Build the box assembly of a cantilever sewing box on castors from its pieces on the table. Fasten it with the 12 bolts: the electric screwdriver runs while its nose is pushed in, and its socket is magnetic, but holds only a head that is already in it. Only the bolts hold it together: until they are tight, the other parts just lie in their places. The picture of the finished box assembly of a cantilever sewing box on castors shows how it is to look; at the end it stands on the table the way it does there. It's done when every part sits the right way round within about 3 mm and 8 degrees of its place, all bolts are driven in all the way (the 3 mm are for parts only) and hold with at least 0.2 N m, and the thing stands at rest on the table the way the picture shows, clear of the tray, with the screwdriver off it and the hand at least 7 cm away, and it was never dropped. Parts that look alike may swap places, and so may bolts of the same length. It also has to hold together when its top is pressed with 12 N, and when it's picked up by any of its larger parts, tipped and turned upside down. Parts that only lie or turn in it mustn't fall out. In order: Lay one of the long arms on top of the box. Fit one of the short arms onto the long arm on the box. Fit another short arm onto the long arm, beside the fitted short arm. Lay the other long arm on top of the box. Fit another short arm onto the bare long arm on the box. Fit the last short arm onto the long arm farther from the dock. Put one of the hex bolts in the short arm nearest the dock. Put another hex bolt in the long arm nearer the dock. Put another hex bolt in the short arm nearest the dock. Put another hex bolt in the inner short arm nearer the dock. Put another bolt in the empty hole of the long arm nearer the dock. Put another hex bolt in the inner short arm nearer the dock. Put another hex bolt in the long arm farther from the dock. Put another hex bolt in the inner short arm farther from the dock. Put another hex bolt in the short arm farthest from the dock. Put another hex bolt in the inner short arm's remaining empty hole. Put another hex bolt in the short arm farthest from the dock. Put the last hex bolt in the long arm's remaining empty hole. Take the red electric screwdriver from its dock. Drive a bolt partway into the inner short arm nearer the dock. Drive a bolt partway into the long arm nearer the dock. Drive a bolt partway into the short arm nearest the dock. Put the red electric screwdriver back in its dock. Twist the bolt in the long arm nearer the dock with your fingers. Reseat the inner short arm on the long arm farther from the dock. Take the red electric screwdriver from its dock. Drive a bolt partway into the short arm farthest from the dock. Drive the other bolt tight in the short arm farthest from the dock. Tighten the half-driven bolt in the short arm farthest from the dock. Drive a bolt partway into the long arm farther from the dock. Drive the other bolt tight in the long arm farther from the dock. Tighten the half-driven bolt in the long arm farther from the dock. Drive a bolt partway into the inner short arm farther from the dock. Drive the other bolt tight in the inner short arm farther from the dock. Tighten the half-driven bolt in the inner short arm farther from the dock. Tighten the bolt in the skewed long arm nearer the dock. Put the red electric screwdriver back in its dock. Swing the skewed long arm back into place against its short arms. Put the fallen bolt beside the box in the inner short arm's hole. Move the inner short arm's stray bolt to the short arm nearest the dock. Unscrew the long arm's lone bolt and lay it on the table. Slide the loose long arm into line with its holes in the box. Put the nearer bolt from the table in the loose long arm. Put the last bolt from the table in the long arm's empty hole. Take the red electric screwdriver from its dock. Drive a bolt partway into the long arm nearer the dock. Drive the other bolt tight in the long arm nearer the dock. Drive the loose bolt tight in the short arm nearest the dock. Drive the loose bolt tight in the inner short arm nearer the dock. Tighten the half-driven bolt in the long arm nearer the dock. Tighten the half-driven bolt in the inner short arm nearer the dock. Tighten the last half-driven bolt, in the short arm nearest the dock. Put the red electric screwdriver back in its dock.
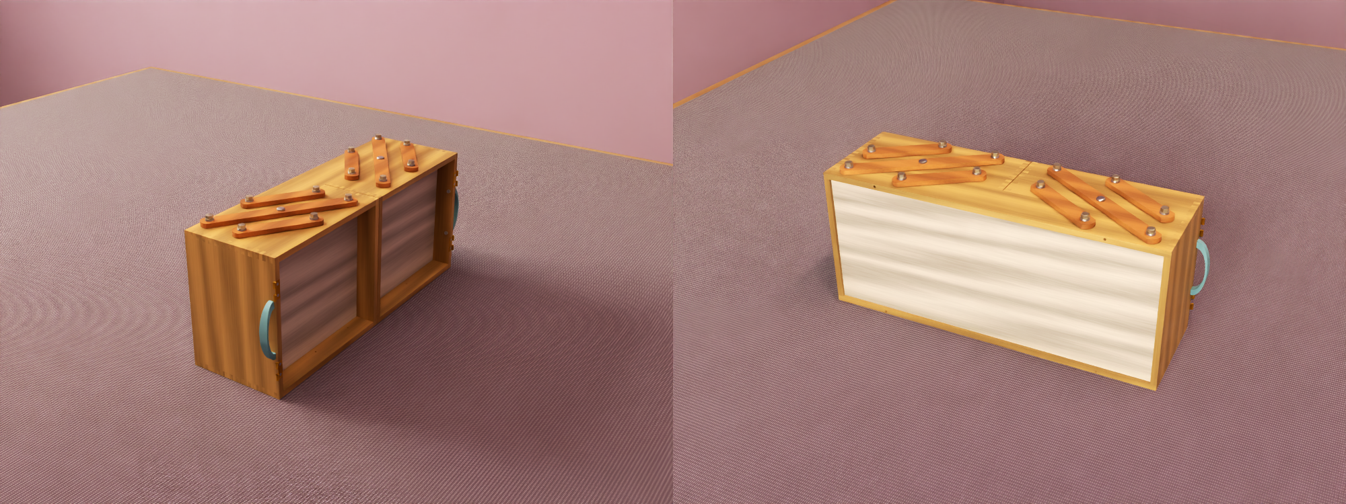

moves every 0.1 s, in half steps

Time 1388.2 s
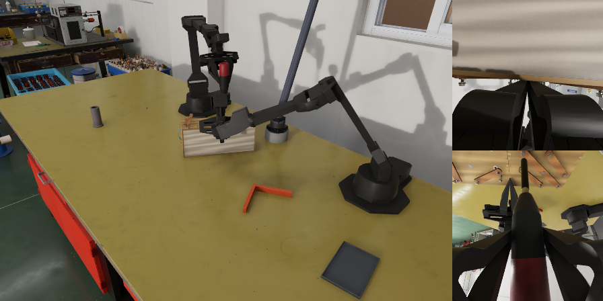C530 R499599538522570432593505536035 L498639531497540592400497498000

hold
R494472499
hold
hold
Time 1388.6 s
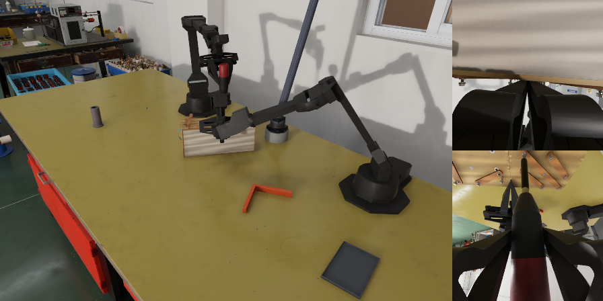C530 R499600538522570432593505536035 L498639531497540592400497498000

R496468500
hold
hold
hold
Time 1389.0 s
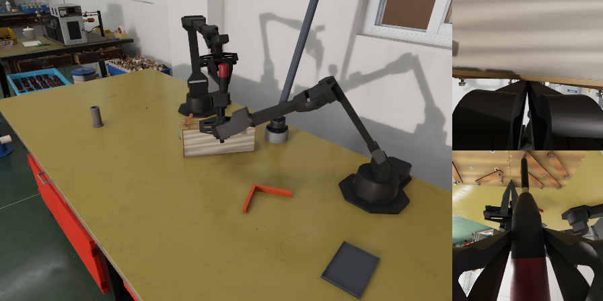C530 R499600538522570432593506536035 L498639531497540592400497498000

hold
hold
hold
hold
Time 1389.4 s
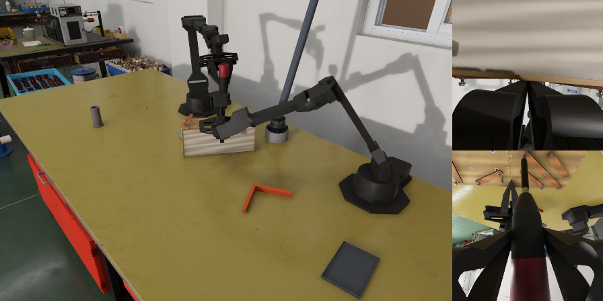C530 R499600538522570432593506536035 L498639531497540592400497498000

hold
hold
hold
hold
